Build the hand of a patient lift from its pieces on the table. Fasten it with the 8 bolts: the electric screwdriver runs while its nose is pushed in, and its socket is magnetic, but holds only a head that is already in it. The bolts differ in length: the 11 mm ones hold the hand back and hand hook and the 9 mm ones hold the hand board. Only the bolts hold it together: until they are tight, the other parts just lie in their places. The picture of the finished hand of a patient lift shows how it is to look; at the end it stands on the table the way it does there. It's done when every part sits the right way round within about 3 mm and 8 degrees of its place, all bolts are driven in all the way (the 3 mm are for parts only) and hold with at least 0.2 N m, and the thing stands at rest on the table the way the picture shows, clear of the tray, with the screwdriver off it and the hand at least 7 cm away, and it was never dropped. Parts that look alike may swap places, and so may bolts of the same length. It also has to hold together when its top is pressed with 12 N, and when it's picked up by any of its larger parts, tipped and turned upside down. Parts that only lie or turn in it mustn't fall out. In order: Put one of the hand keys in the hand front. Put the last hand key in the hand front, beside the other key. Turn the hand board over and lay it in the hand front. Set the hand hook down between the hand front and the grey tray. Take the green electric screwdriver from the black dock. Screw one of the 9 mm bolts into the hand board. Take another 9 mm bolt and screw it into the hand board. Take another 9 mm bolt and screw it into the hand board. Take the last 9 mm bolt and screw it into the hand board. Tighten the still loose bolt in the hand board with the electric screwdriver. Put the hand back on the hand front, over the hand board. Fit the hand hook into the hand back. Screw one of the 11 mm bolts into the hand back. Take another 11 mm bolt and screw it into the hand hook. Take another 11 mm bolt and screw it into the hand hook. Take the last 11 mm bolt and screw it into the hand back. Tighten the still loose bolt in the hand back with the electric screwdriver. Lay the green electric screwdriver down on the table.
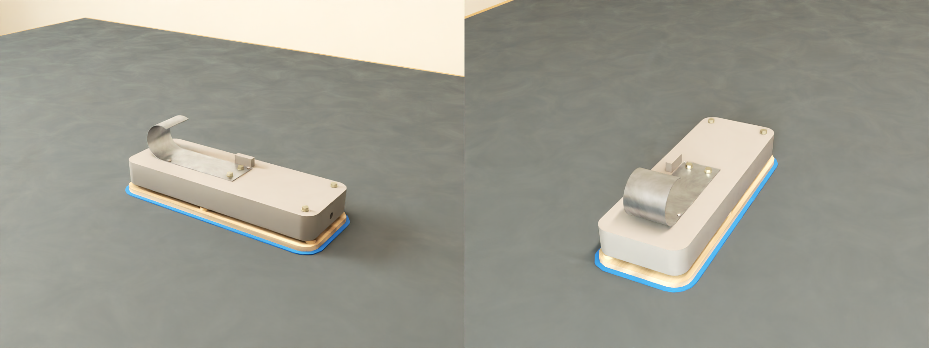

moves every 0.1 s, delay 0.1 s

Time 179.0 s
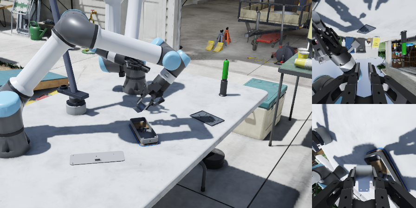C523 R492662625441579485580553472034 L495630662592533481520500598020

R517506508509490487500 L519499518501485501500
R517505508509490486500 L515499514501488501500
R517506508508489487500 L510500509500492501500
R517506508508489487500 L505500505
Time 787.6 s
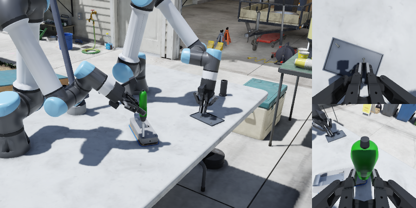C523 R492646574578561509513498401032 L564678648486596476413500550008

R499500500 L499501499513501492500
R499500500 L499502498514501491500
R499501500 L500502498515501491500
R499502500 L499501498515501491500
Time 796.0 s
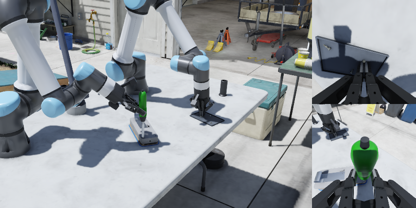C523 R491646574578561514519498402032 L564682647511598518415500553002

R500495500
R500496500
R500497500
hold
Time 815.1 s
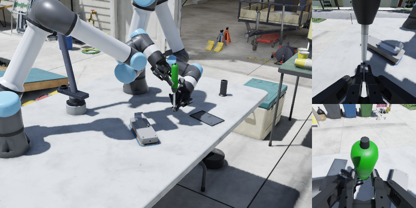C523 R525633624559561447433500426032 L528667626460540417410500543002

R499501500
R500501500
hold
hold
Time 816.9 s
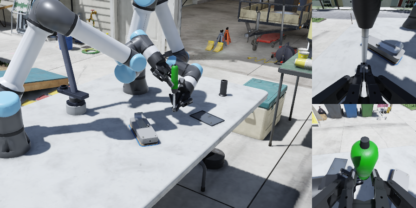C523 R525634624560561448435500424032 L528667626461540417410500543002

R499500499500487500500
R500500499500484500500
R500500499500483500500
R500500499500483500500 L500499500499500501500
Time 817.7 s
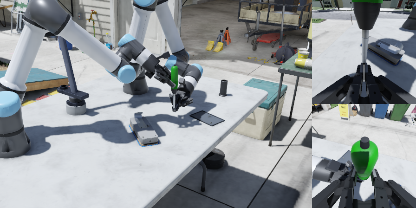C523 R525634623577561480476499403032 L528666626460539417410499543002

R499499499500482500500
R500499499500482500500
R501499499500482501500
R500499499500482500500
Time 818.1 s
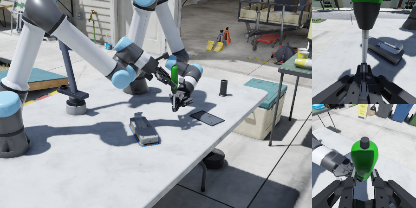C523 R525634623579561502503499400032 L528667626460539417410499543002

R500499499500483500500
R500500499500484500500
R500500499500487500500
R500500499500491500500
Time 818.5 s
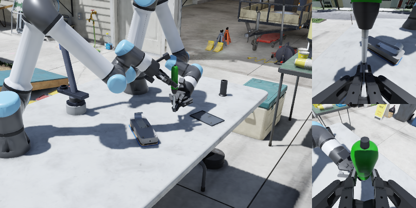C523 R525634623576561524531499405032 L528667626460539417410499543002

R500500500499497500500
R500500500499503500500
R500500500500507500500
R500500500500508500500
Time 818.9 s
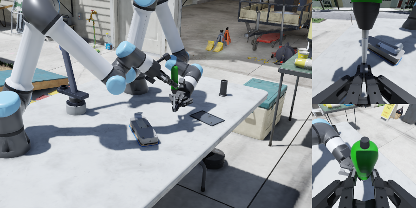C523 R525634623575561527535499406032 L528667626460540417410499543002

R499500500500507500500
R499499500500505500500
R500499500
hold
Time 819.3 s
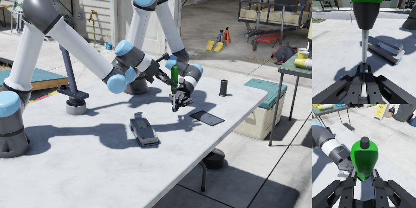C523 R525634623577561519525499403032 L528667626460540417410499543002

R500499500500501500500
hold
hold
hold
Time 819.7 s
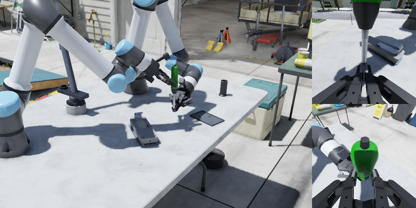C523 R525634623577561518524499403032 L528667626460539417410499543002

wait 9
R500498500
hold
R499498500
hold
hold
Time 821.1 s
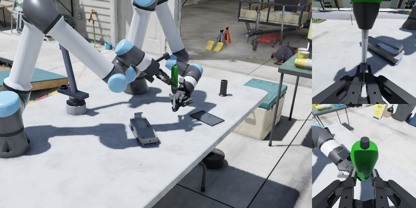C523 R525634623577561518524499403032 L528666626460539417410499543002

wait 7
R500499500
hold
hold
R499500500
hold
hold
hold
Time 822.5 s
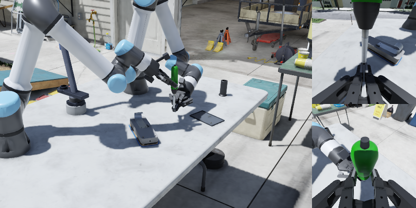C523 R525634623577561518524499403032 L528667626460539417410499543002

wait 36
L500500500500500500514
L500500500500500500506
hold
hold
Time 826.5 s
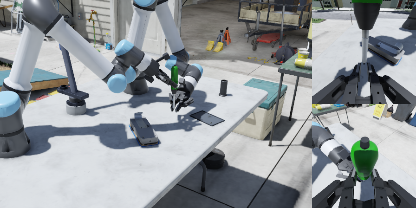C523 R525634623577561518524499403032 L528667626460539417410499543011

hold
hold
R499498499
R498496498
R494494495 L501500501
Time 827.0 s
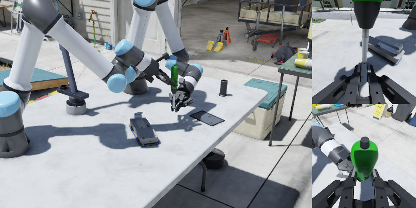C523 R525634623577561518524499403032 L528667626460539417410499543012

R486492490500501500500 L502498505500500499500
R478493484500502500500 L504496509500501498500
R472495478500503500500 L506495511500503496500
R467498474500503501500 L508495511500505493500
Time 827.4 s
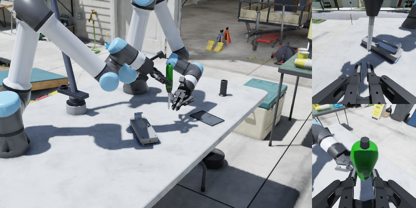C523 R517631617578561517522499402032 L529666629460540417410501544012

R464500473500503501500 L508496509500508490500
R464503473499503501500 L508497507500510488500
R466508475499504500500 L507499504499510486500
R471513479500504501500 L506500502499510485518
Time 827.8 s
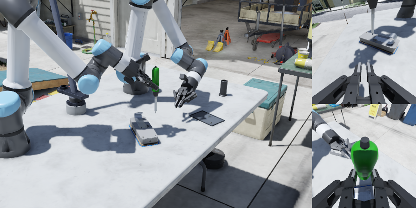C523 R502632605578561513518499402032 L533664633457546422418516554012

R478517483500503501500 L506500502499511485500
R485518488 L507499502499512485500
R491518493500501500500 L506500502499512486500
R496514497500501500500 L506500502499512486500
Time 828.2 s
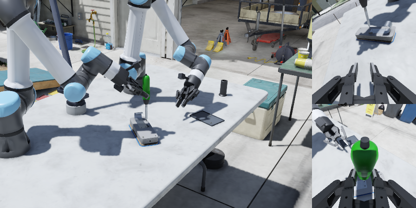C523 R493640599579561511514499401032 L536664634456555429436536568030

R499509499 L506500503499512486500
R500505500 L506499502499512486500
L506499502499512486500
L506500502499513486500
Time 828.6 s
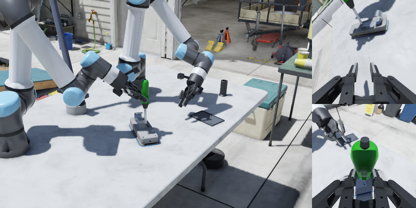C523 R493643598578561510513499401032 L538664635456562436456547576030

L507500502499513487500
L507500502499513487500
L506500502499513487500
L506501502500513487500
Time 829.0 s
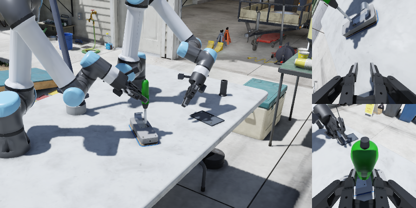C523 R493643598578561510514499401032 L541664636457570443482555581030

L506501502500514488500
L506501502499514488500
L506502502499514488500
L506502502500514488500
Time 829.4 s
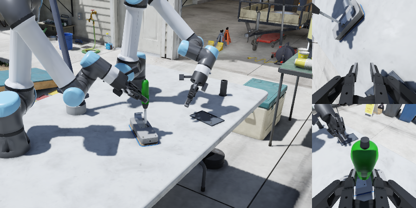C523 R493643598578561510514499401032 L544664637460577451510557581030

L507502503500515489500
L507501502500515489500
L506502502500515489500
L506501502500515489500
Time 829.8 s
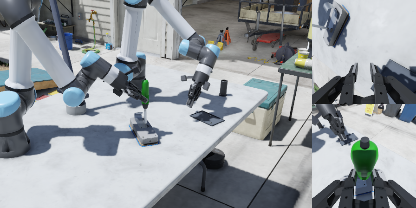C523 R493643598578561510514499401032 L546665638463584459538553576030

L506501502500515489500
L506502502500515490500
L506502502500515490500
L507502502500515490500
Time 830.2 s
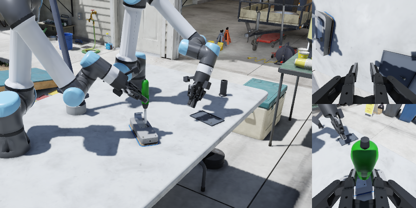C523 R493643598578561510514499401032 L549666639468589467562546564030

L507501502501516490500
L507501502501516490500
L507501502501516491500
L506502502502516491500
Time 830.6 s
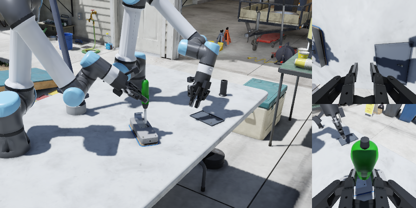C523 R493643598578561510514499401032 L553667640475594476583533544030

L506502502502516491500
L506502502502516492500
L507502503502516492500
L507502503502516491500
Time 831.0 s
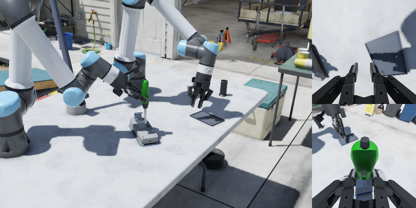C523 R493643598578561510514499401032 L555668641481597483594523525030

L506502502502517492500
L506502501503517492500
L507502502503516492500
L507502502503516492500
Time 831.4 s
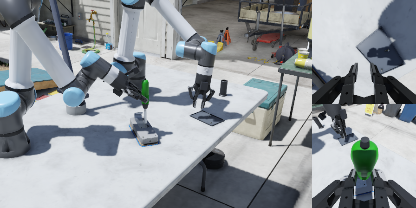C523 R493643598578561510514499401032 L559669642491599491600509498030

L506503502504517493500
L506503502504517493500
L506503502504516493500
L506504502505517493500
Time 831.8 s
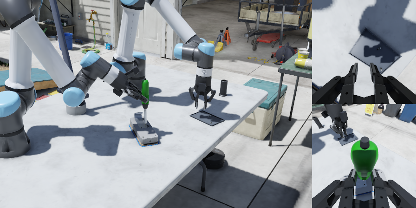C523 R493643598578561510514499401032 L561670643499600497597501475030

L506504502505517494500
L506503502505516494500
L506503502506516494500
L506503502506516494500
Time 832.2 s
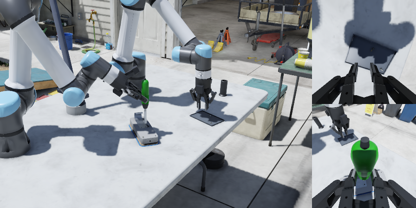C523 R493643598578561510514499401032 L564671644508600504587495452030

L507503502506517494500
L507504502507517494500
L507504502507517495500
L506504502507516495500
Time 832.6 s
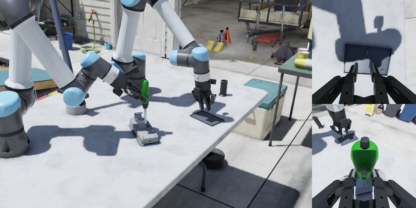C523 R493643598578561510514499401032 L567673644518598510571495430030

L506504502507515495500
L506506501507514496500
L505507501506512496500
L503508501504509497500
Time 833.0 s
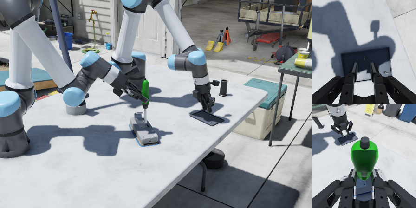C523 R493643598578561510514499401032 L569675645526595515554499416030

L502508501503505498500
L501506500501502499500
L501503500
hold
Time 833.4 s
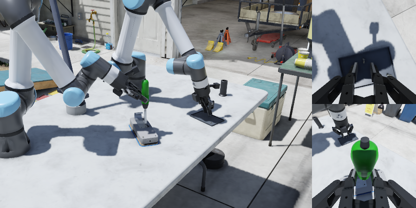C523 R493643598578561510514499401032 L570678645530594516548500412030

hold
hold
hold
hold
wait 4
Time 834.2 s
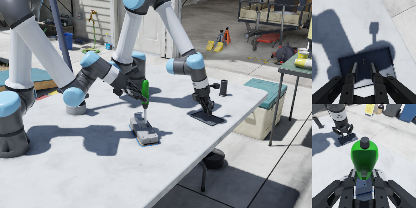C523 R493643598578561510514499401032 L570678645530594516548500412030

hold
hold
hold
hold
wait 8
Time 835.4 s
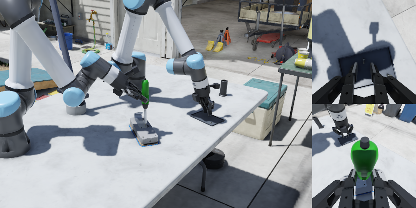C523 R493643598578561510514499401032 L570678645530594516548500412030

hold
hold
hold
hold
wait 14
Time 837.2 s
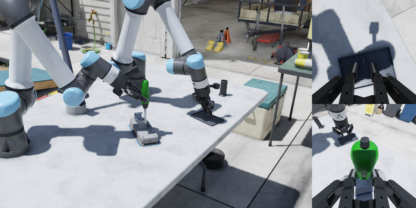C523 R493643598578561510514499401032 L570678645530594516548500412030

hold
hold
hold
hold
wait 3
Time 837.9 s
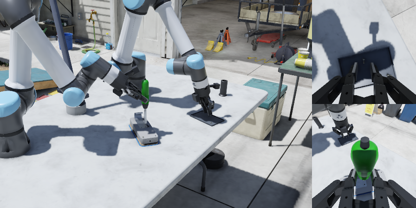C523 R493643598578561510514499401032 L570678645530594516548500412030

hold
hold
hold
hold
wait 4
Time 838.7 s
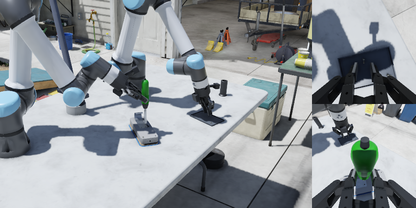C523 R493643598578561510514499401032 L570678645530594516548500412030

hold
hold
hold
hold
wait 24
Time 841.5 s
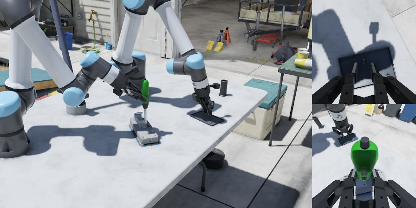C523 R493643598578561510514499401032 L570678645530594516548500412030

hold
hold
hold
hold
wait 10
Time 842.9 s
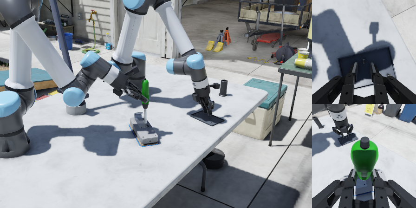C523 R493643598578561510514499401032 L570678645530594516548500412030

hold
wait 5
R500501499
R500503499
R500504499
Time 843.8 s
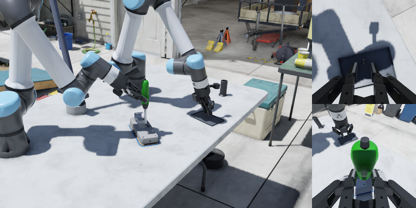C523 R493643598578561510514499401032 L570678645530594516548500412030

R499504500
R499503500
R500502500
R500502500
